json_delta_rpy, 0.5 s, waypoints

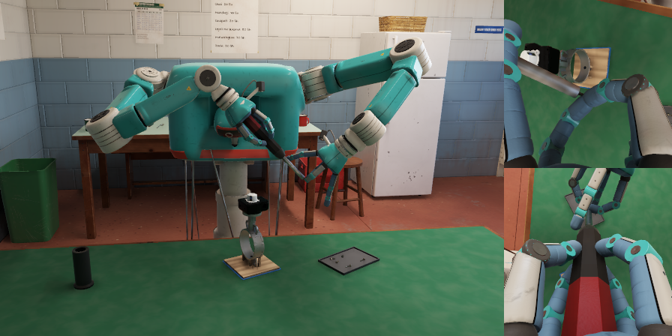R 365 69 345, 9 69 -71, 81 -46 -35, 21, tips 0 -17 123, 18 0 122, 0 17 123, -16 0 123. L 379 180 231, -22 -67 -71, -93 37 -6, 0, tips 0 4 110, 76 0 122, 0 -4 110, -83 0 119. Base. Camera 1522 -62 587, -96 8 -27, 8 100 1

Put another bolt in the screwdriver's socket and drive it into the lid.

{"right": {"position": {"x": 0.0, "y": -0.3, "z": 1.5}, "rotation": {"roll": 0.1, "pitch": 0.0, "yaw": 0.0}, "grip": 0.05, "thumb": {"thumb_x": 1.0, "thumb_y": 21.1, "thumb_z": -12.5}, "index": {"index_x": -30.0, "index_y": -3.0, "index_z": -20.0}, "middle": {"middle_x": 4.0, "middle_y": -29.9, "middle_z": -20.9}, "ring": {"ring_x": 29.0, "ring_y": -3.0, "ring_z": -19.0}}, "left": {"position": {"x": 0.1, "y": 0.2, "z": 0.2}, "grip": 0.07, "thumb": {"thumb_x": 0.0, "thumb_y": 7.1, "thumb_z": 0.7}, "index": {"index_x": 19.3, "index_y": 0.0, "index_z": -12.6}, "middle": {"middle_x": 0.0, "middle_y": -6.9, "middle_z": 1.8}, "ring": {"ring_x": -9.6, "ring_y": 0.0, "ring_z": -7.0}}, "base": {"forward": 0.1, "left": 0.0, "turn_left": 0.0}}
